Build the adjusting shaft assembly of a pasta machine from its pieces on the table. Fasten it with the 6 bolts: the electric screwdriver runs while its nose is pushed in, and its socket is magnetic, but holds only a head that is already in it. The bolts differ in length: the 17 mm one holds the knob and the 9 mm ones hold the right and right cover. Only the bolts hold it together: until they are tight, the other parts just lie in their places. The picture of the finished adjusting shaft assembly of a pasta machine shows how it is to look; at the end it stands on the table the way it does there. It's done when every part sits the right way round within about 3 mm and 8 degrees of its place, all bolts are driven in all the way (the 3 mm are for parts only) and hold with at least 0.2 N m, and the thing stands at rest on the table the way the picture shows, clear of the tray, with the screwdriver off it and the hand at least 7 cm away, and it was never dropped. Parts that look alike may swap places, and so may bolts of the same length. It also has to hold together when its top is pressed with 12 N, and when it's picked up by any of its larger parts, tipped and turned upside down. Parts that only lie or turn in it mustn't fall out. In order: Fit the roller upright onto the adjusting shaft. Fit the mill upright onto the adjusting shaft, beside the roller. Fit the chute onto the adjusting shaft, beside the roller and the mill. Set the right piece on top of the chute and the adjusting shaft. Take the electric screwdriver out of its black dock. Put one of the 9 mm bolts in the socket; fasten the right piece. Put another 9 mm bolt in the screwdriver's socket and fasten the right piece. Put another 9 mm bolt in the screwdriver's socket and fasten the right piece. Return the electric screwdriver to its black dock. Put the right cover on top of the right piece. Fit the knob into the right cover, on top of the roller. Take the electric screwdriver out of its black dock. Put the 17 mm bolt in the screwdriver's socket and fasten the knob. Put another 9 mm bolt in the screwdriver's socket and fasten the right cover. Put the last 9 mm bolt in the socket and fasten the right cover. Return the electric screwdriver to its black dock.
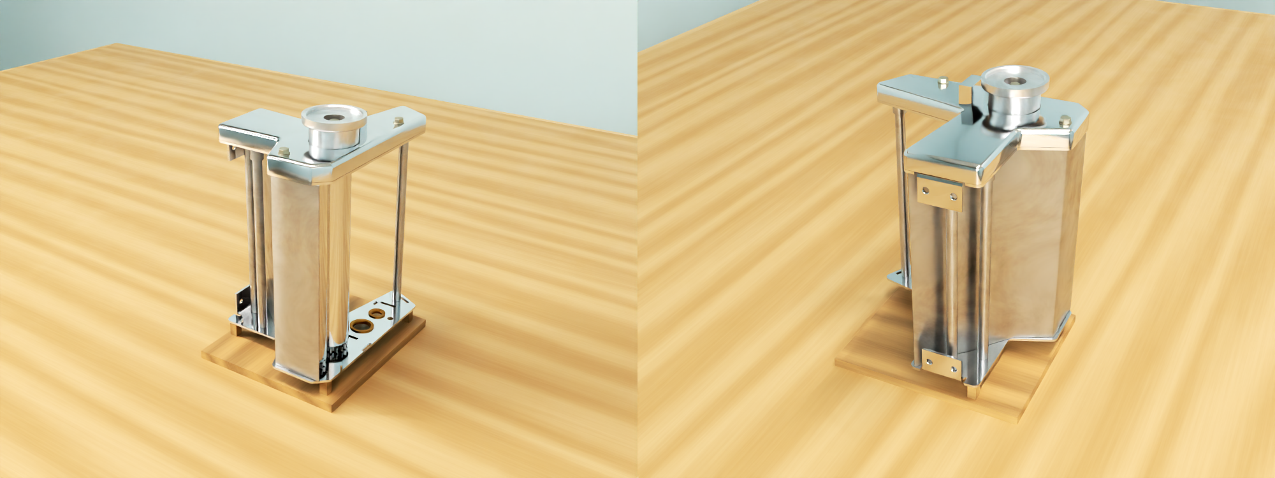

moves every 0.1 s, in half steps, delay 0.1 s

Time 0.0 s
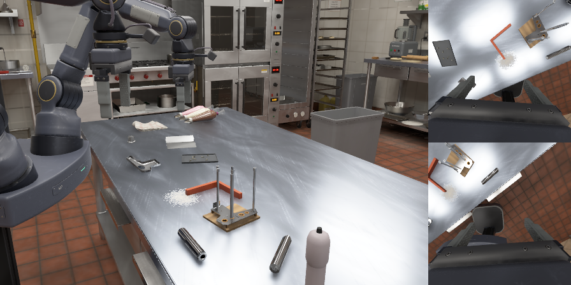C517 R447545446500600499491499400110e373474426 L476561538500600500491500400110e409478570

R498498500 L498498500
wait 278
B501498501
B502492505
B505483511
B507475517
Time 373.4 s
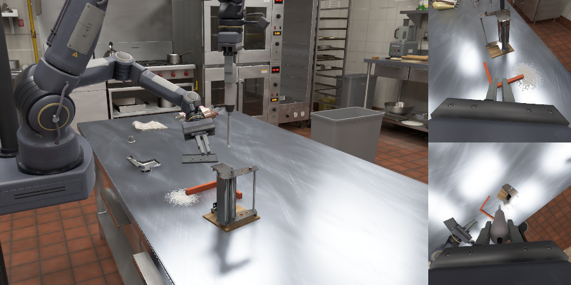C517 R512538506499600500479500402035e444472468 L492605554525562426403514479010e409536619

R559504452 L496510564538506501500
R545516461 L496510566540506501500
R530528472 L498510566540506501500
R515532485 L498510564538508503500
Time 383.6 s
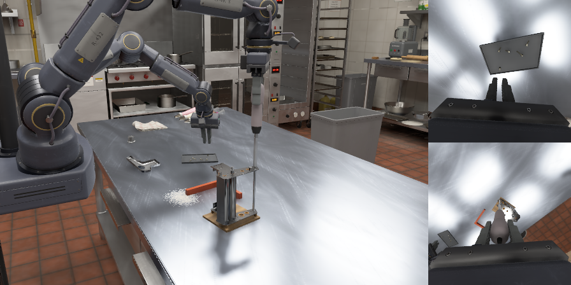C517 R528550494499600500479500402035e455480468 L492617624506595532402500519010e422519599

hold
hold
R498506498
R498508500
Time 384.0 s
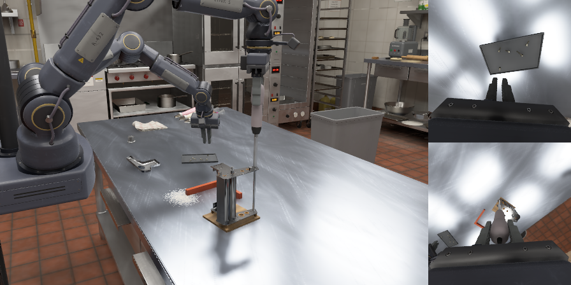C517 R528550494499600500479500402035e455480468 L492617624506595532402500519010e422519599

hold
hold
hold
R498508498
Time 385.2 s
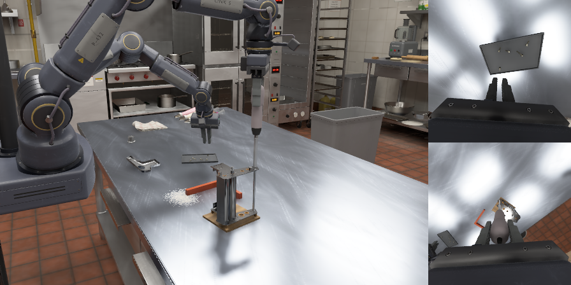C517 R528551494499600500479500402035e455480468 L492617624506595532402500519010e422519599

hold
hold
hold
R496508500
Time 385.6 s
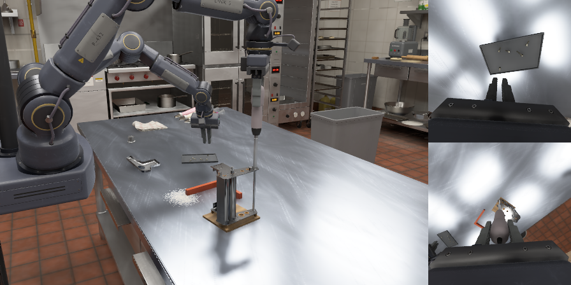C517 R528551494499600500479500402035e455480468 L492617624506595532402500519010e422519599

hold
R498508500
hold
R498508498
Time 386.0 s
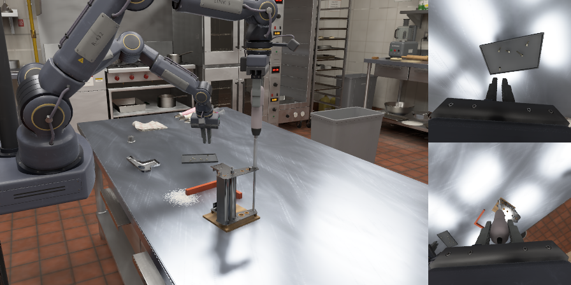C517 R528551494500600500479500402035e455480468 L492617624506595532402500519010e422519599

hold
hold
R498508500
hold
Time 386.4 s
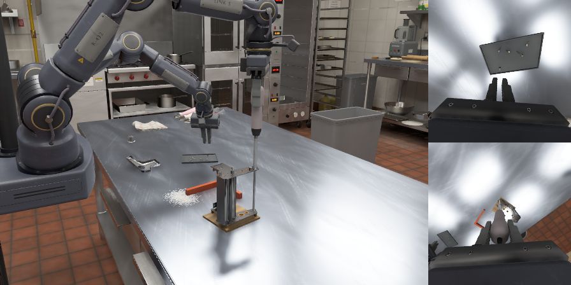C517 R528551494500600500479500402035e455480468 L492617624506595532402500519010e422519599

hold
hold
hold
hold
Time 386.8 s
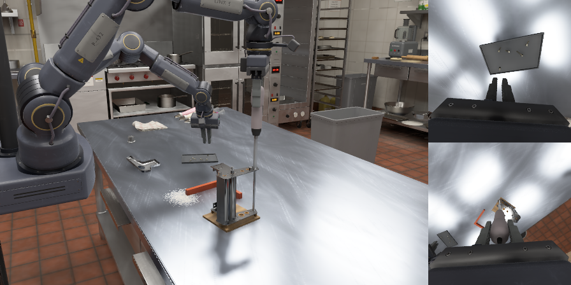C517 R528551494500600500479500402035e455480468 L492617624506595532402500519010e422519599

hold
hold
hold
Re501502510
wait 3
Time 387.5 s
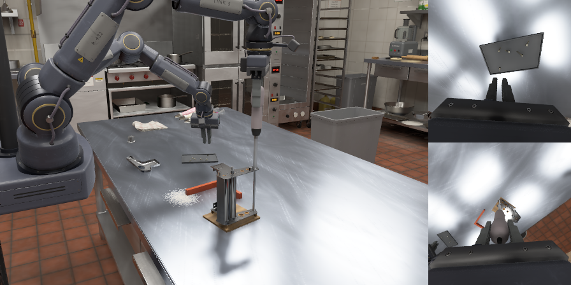C517 R528551494499600500478500402035e455480469 L492617624506595532402500519010e422519599

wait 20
R498504500 L500510506
R498496500 L503526516
R498488500 L503546522502500500500
R498480500 L504556524
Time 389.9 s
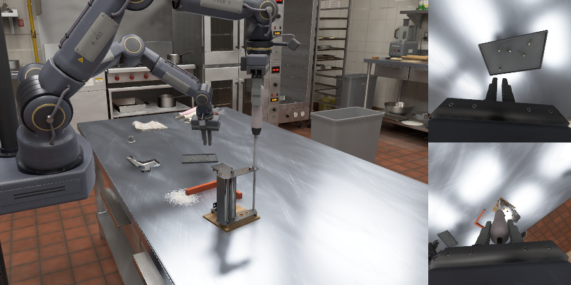C517 R528550494499600500478500402035e455480469 L492621626506595532402500518010e423521599

R496466498 L501552516
R496448500 L499540508
R496456500 L498524500
R498478500
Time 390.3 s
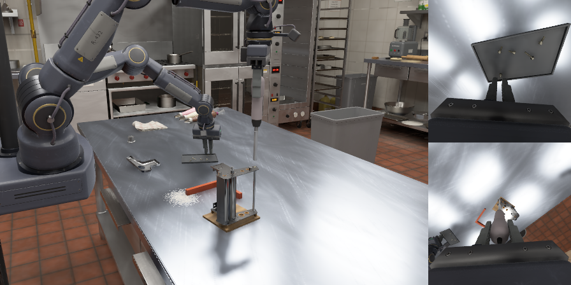C517 R528544494499600500479500402035e454479469 L493631629506594532402500519010e425530600

hold
L498498500
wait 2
L496502498500502500500
L496502498498502500490
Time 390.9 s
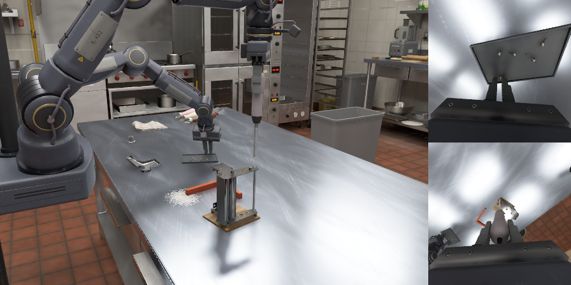C517 R528543494499600500479500402035e453479469 L493632629506594532402500519010e425531599

hold
hold
hold
hold
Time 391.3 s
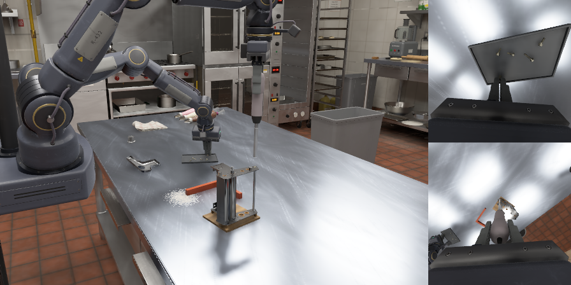C517 R528543494499600500478500402035e453479469 L493632629506595532402500519002e425531600

hold
hold
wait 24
L498486498
L497468492498500500500
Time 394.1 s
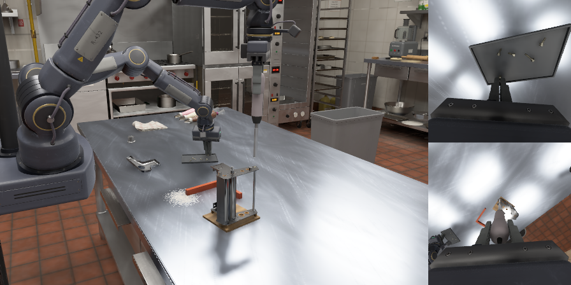C517 R528543494499600500478500402035e453479469 L493632629506595531402500519002e425531600

L498456476492500501500
L499460452486498501500
R498496498 L499468426478498501500
L502472404470498502500
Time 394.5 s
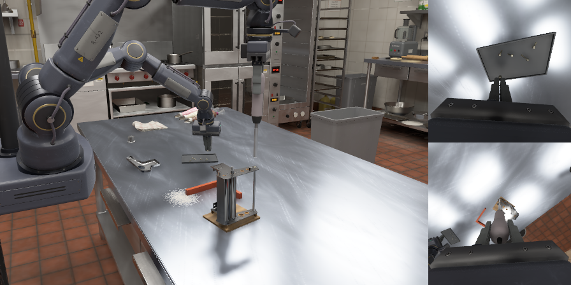C517 R528543494499600500478500402035e453479469 L493625624506596527402501519002e424526600

L501474394464498502500
L499478390462496503500
L499480394460496503500
L499480400460498505500e497520512
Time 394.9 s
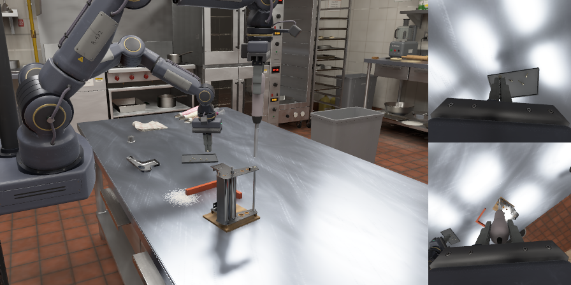C517 R528543494499600500478500402035e454479469 L493620603504600504401503517002e422522600

L499480402458498505500
L500480408460496505500
L500478410460496505500
R496496500 L500478408460496505500
